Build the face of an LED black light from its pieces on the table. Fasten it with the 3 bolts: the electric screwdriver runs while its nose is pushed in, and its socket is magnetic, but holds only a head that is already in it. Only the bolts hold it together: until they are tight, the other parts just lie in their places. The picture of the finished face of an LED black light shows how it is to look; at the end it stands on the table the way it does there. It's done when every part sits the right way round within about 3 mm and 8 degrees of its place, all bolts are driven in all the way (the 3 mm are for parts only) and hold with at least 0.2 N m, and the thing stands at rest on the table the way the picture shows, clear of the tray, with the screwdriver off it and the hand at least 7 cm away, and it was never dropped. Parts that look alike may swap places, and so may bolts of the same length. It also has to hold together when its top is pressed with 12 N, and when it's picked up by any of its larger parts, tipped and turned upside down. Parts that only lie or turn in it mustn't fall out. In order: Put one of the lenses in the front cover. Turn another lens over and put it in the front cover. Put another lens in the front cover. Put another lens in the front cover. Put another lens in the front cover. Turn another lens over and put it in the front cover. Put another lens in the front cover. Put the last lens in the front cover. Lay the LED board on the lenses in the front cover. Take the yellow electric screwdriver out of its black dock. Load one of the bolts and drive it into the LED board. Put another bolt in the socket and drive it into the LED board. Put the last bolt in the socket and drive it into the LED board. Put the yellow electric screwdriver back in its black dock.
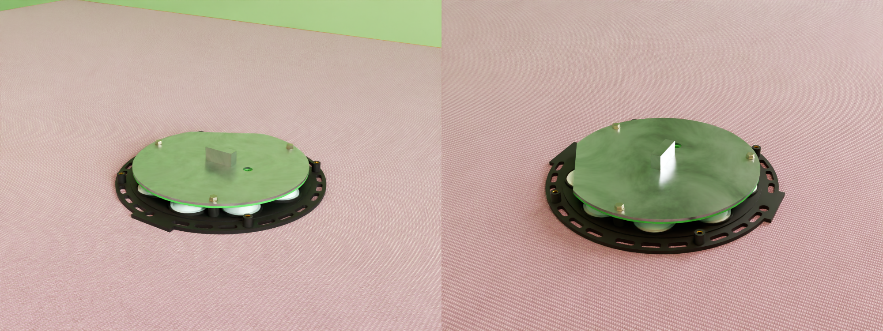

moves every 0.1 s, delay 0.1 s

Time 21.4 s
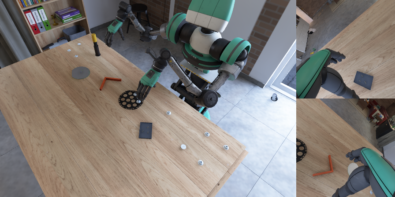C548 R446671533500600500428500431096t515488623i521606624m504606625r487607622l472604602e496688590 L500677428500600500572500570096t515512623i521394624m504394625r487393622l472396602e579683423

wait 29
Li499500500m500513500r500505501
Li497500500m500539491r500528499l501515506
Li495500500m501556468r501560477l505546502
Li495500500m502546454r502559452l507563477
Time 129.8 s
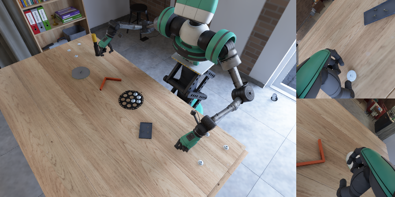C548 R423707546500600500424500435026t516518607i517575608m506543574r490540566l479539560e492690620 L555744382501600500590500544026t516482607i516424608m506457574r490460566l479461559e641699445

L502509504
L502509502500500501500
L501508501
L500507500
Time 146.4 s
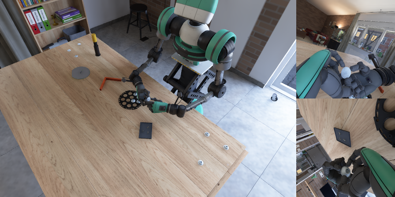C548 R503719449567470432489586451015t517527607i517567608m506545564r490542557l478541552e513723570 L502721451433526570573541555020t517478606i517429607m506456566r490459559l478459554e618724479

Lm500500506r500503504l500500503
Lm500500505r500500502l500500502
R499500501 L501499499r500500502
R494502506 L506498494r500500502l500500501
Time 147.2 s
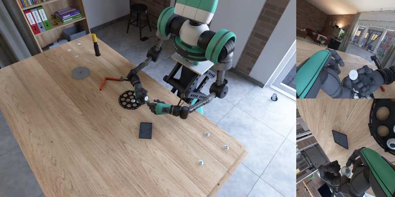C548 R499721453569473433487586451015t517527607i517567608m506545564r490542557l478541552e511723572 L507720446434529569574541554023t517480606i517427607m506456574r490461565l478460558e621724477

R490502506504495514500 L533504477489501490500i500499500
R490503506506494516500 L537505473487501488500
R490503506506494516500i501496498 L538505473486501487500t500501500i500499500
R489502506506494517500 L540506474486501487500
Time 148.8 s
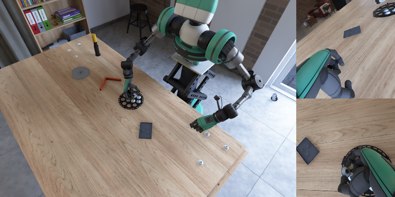C548 R481731463568565466427555460015t517527607i518567607m506545564r490542557l478541552e485708571 L578733409486598514595509530025t517481606i517425607m506456574r490460566l479461560e663698468

R491504505505494517500 L532510490489501489500
R492504505506494517500 L523515493492500493500
R492504505506494517500 L514519496496500496500
R491503505506494517500 L507519498
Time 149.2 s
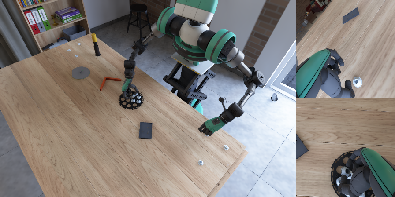C548 R476733466548585479418536456015t517527607i518567607m506545564r490542557l478541552e481704570 L592740405500600500596500529025t517481606i517425607m506456574r490460566l479461560e667695474

R492504506506495517500 L502515499
R492504505506495517500 L500509500
R492505504506494516500
R493505504506494517500
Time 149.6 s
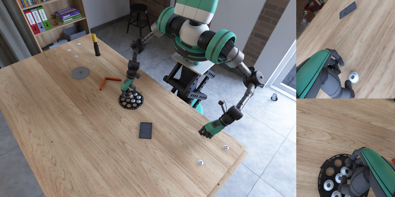C548 R472736469527596490415519452015t517527607i518567607m506545564r490542557l478541552e479702570 L592744404500600500596500528025t517481606i517425607m506456574r490460566l479461560e666696475

R495507504505494517500
R497507503505494516500
R497508503505495514500
R495513503503497509500
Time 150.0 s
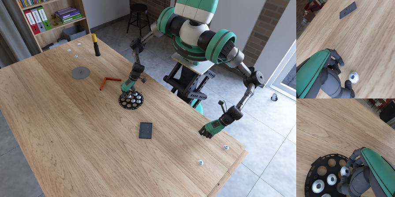C548 R469739471503600499416502445015t517527607i518567607m506545564r490542557l478541552e479701570 L592744404500600500596500529025t517481606i517425607m506456574r490460566l479461560e666696475

R494518504
R496518503500500501500e501500504
R498515501
R499508500
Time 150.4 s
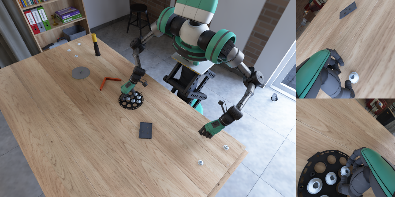C548 R467746471500600500417500444015t517527607i518567607m506545564r490542557l478541552e479702571 L592744404500600500596500529025t517481606i517425607m506456574r490460566l479461560e666696475

Ri500497499
hold
Rt500504498
hold
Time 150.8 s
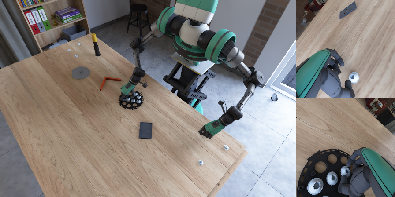C548 R467747471500600500417500444015t517527607i517567607m506545564r490542557l478541552e479702571 L592744404500600500596500529025t517481606i517425607m506456574r490460566l479461560e666696475

Rt500505498i501496499
hold
hold
hold
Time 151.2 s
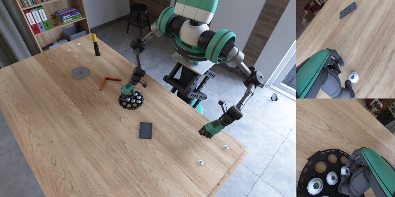C548 R467747471500600500417500444014t517527606i518567608m506545564r490542557l478541552e479702571 L592744404500600500596500529025t517481606i517425607m506456574r490460566l479461560e666696475

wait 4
R500501500
R500502501
R500504501
R500504501
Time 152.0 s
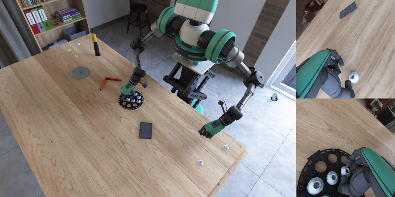C548 R467748472500600500417500445014t517527606i518567608m506545564r490542557l478541552e479702571 L592744404500600500596500529025t517481606i517425607m506456574r490460566l479461560e666696475

R500503500
R500502500t500504499
hold
hold
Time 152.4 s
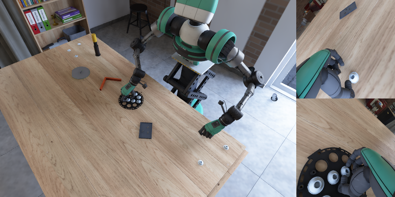C548 R467749472500600500417500444014t517527606i518567608m506545564r490542557l478541552e480702571 L592744404500600500596500529025t517481606i517425607m506456574r490460566l479461560e666696475

R500500500
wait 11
Rt500503499i500497499
Rt500501500i500499500
Rt500499500i500501500
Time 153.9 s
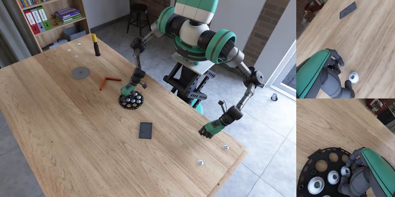C548 R467749472500600500417500444015t517527607i517567608m506545564r490542557l478541552e480702571 L592744404500600500596500529025t517481606i517425607m506456574r490460566l479461560e666696475

Rt500498500i500502500
Rt500497500i500503500
Ri500503500
hold
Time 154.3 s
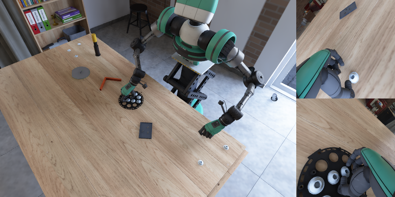C548 R467749472500600500417500444019t517524607i518570608m506545564r490542557l478541552e480702571 L592744404500600500596500529025t517481606i517425607m506456574r490460566l479461560e666696475

hold
Rt499497500i499503500
R500497500i499504500
R500494500i499504500m500500501r500500501
R500491500t500496500i500504500m500499505r500499502l500500502
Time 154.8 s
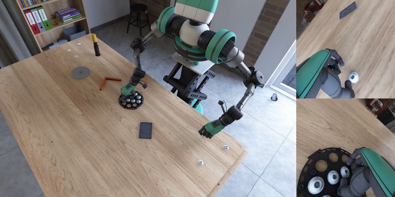C548 R467748472500600500417500444023t516521607i517573608m506545564r490542557l478541552e480702571 L592744404500600500596500529025t517481606i517425607m506456574r490460566l479461560e666696475

R500489500t500497500i499502500m500499507r500498506l500500503
R500490500i500501500m500499507l500499503
R500492500r500500504l500500503
Rm500500503r500501503l500500502
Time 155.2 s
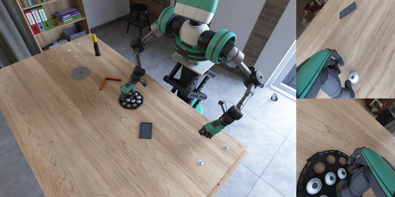C548 R467744472500600500417500445027t516518607i516576608m506543572r490540563l478540556e479701571 L592744404500600500596500529025t517481606i517425607m506456574r490460566l479461560e666696475

Rr500500502l500500502
Rr500500502l501498503
hold
Rr500500501l500500501
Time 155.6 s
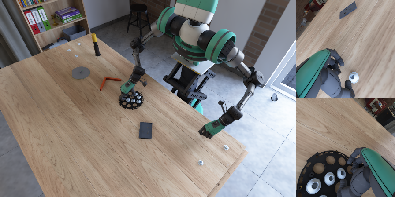C548 R467744472500600500417500444027t516518607i517576608m506544574r490540565l479539559e479701571 L592744404500600500596500529025t517481606i517425607m506456574r490460566l479461560e666696475

Rl500500501
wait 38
L501501501
L504506503
L505510505
L505512505
